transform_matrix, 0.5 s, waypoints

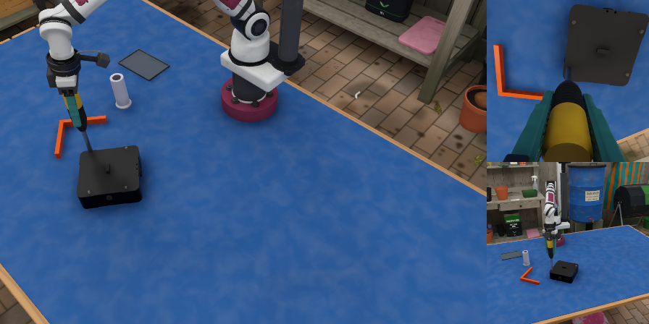R 464 -139 187, 9 -4 -100, 59 80 2, 36. Camera 776 697 961, -47 -44 -77, -68 73 0
matrix: -0.799 0.594 0.089 0.464 0.593 0.804 -0.042 -0.139 -0.097 0.019 -0.995 0.187; gripper: 0.036

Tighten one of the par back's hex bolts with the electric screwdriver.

matrix: -0.800 0.595 0.078 0.463 0.593 0.804 -0.042 -0.139 -0.088 0.013 -0.996 0.182; gripper: 0.000
